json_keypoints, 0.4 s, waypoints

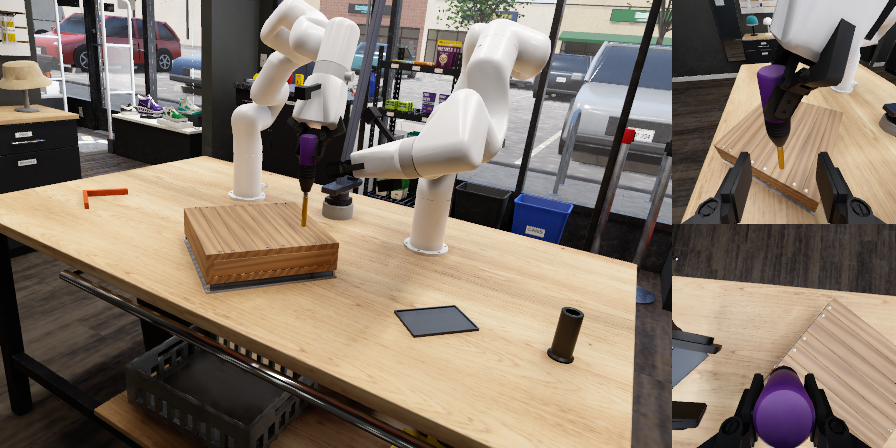R 454 171 313, 44 5 -90, 10 -100 0, 36. L 461 265 287, -10 -94 -33, -99 12 -3, 58. Camera 1324 738 522, -82 -46 -34, -51 85 9
{"right": {"points": [400.5, 165.8, 420.1, 450.9, 199.3, 312.8, 456.4, 143.4, 312.6]}, "left": {"points": [473.5, 378.2, 325.8, 422.5, 270.1, 285.4, 500.1, 260.9, 287.6]}}

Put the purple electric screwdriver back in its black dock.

{"right": {"points": [400.9, 165.7, 421.4, 452.4, 182.0, 313.7, 454.6, 161.2, 313.6]}, "left": {"points": [476.6, 361.9, 311.5, 427.4, 249.5, 282.1, 505.3, 242.6, 282.1]}}
